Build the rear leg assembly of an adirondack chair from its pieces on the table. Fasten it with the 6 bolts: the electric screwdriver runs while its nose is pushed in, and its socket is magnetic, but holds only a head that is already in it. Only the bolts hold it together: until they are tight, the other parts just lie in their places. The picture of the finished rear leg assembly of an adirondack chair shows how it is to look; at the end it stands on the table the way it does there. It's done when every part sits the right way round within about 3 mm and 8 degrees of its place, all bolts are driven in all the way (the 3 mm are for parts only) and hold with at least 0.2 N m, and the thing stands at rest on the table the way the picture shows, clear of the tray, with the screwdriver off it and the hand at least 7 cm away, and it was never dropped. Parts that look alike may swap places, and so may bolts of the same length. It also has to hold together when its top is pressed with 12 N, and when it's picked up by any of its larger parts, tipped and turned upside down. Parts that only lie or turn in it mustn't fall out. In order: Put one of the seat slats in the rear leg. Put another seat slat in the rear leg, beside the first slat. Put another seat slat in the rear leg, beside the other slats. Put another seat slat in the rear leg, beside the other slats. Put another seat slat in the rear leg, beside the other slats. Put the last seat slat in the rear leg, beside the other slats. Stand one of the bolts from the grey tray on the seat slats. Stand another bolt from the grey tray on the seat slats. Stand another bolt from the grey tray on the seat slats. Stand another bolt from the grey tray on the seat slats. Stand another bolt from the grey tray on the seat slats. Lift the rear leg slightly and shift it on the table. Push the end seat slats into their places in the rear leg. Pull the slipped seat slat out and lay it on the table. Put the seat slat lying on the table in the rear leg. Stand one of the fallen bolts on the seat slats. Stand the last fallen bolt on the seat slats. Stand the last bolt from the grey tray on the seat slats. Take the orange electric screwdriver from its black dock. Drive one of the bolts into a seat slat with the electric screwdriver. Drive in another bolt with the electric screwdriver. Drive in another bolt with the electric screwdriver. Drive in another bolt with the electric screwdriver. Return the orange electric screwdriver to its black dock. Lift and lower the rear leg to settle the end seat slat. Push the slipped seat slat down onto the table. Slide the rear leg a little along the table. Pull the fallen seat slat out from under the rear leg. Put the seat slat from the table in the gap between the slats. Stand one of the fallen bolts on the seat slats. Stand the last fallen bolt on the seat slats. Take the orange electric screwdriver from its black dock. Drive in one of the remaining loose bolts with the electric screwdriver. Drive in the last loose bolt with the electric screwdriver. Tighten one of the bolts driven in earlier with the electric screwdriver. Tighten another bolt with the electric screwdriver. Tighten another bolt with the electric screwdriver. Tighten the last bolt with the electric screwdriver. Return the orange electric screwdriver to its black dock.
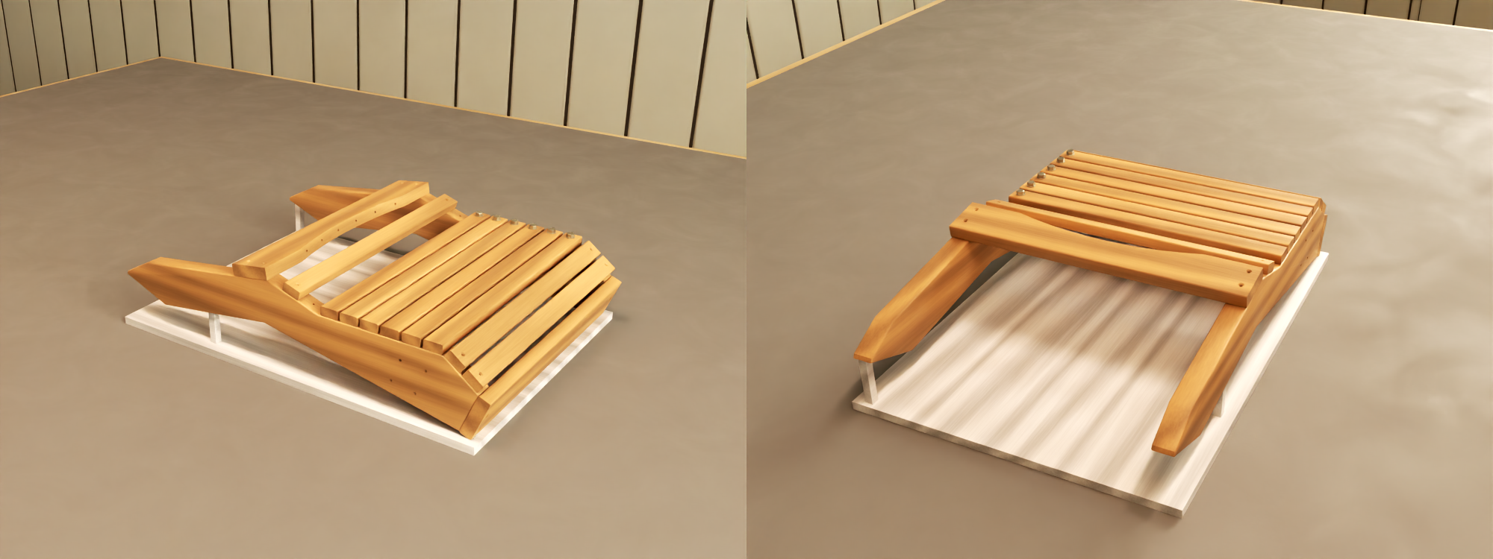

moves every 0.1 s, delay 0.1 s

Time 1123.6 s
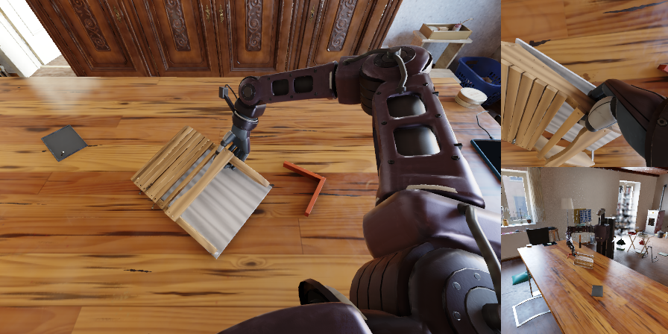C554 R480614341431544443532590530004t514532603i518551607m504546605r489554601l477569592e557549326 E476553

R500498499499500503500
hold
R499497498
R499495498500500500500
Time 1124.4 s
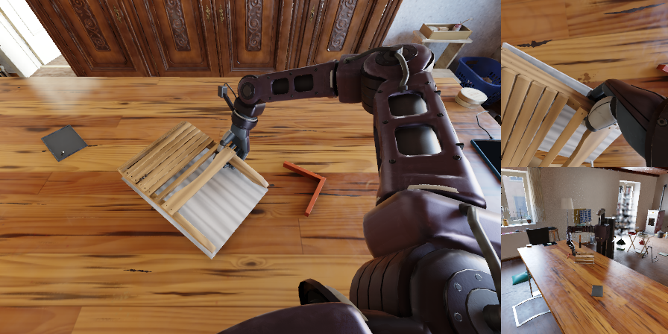C554 R480613341431545443533589531000t513535602i518548606m504545604r490554601l477571591e557548325 E476553

hold
Rr500498499l499498500
Rl499497501
hold
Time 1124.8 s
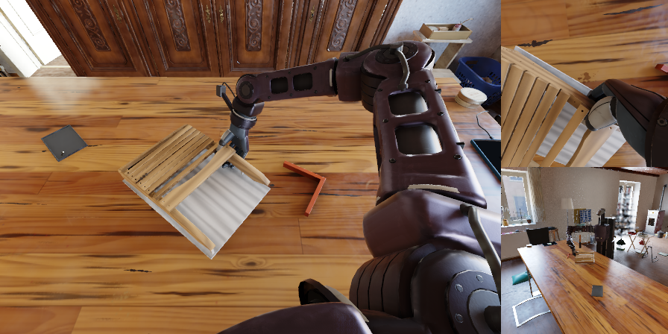C554 R480612340432546443534589532000t513536601i518550606m504545604r490555602l478570591e557547326 E476553

hold
Rr499500500l499497501
hold
hold
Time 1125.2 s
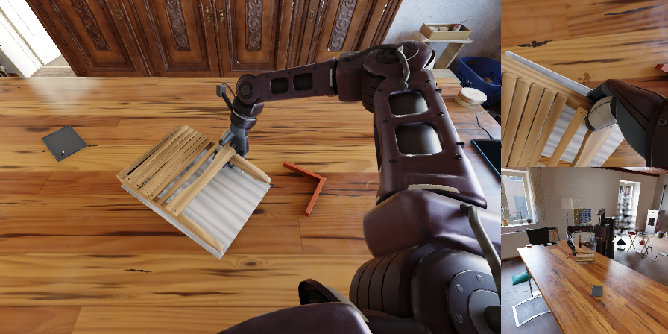C554 R480612340432546443533589532000t513535602i518549606m504545604r490553601l477571591e557547326 E476553

Rl500499500
hold
hold
hold
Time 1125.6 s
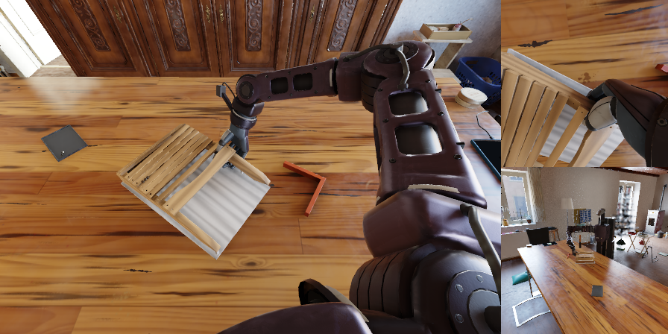C554 R480612340432546443533589532000t513535602i518548606m504545604r489555602l477571591e557547326 E476553

hold
hold
hold
hold
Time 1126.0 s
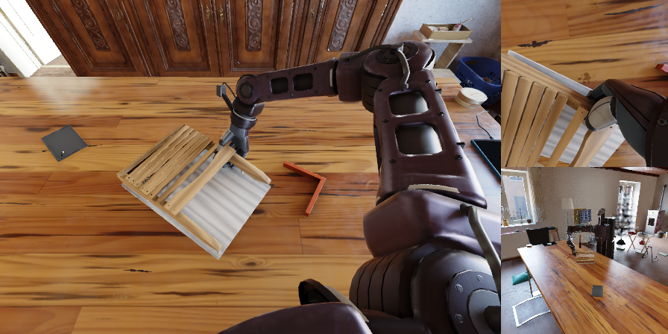C554 R480612340432546443533589532000t513535602i518549606m504545604r489555602l477571591e557547325 E476553

hold
Rl500499500
hold
hold
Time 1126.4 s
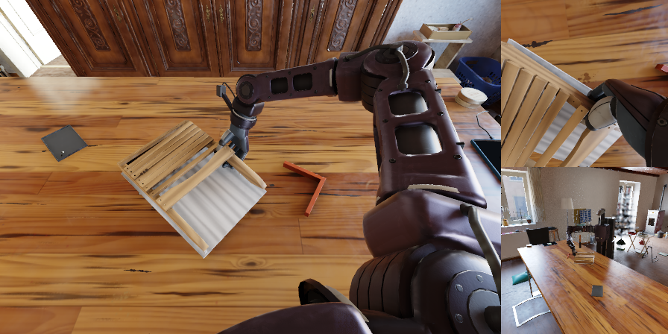C554 R480612340432546443534589532000t513535602i518549606m504545604r489555602l477571591e557547325 E476553

hold
Rt501502500l500498501
hold
Rl500499500
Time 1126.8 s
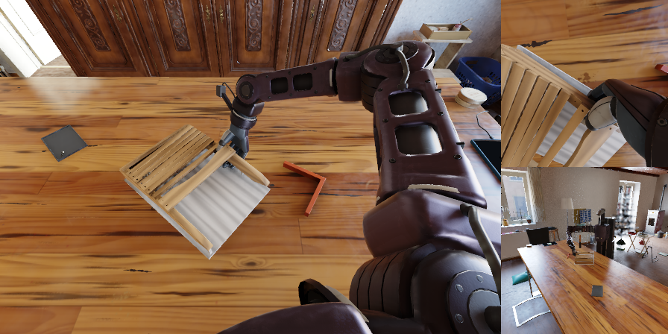C554 R480612340432546443534589532000t513536602i518549606m504545604r489554602l477570592e557547326 E476553

Rl499500500
hold
Rl500499500
hold
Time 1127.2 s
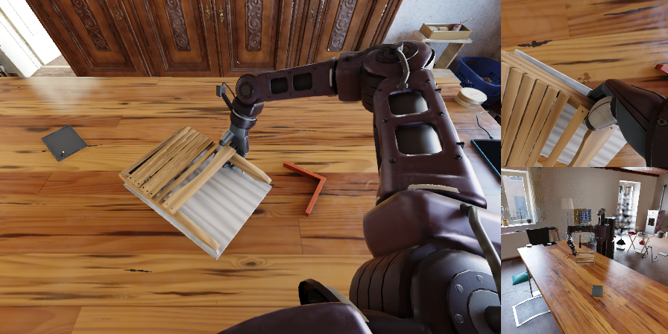C554 R480612340432546443534589532000t512535602i518551606m504545604r489554602l477571592e557547326 E476553

hold
hold
Rl499497501
hold
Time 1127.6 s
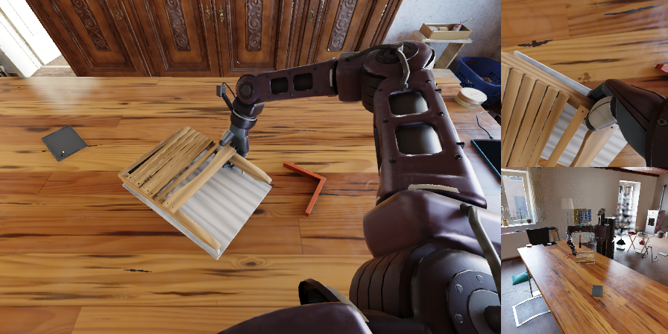C554 R480612340432546443533589532000t512536602i518550606m504545604r489555602l477571591e557547326 E476553

hold
Rl500499500
hold
hold
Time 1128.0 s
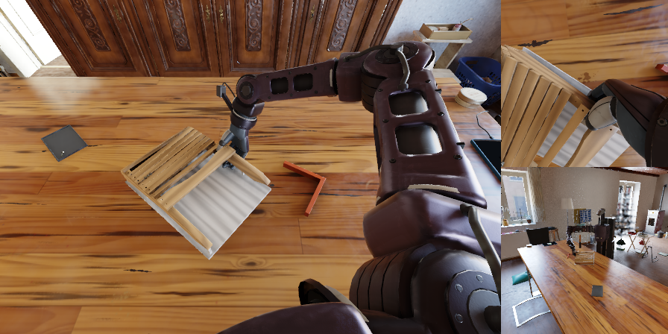C554 R480612340432546443533589532000t513536602i518551606m504545604r489554602l477569592e557547326 E476553

Rl500499500
hold
hold
Rr500499500
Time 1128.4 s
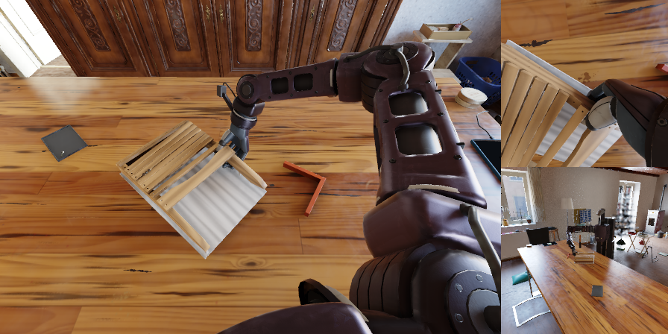C554 R480612340432545443533589531000t513535602i518549606m504545604r489555602l477571591e557548326 E476553

hold
hold
hold
Rl500499500
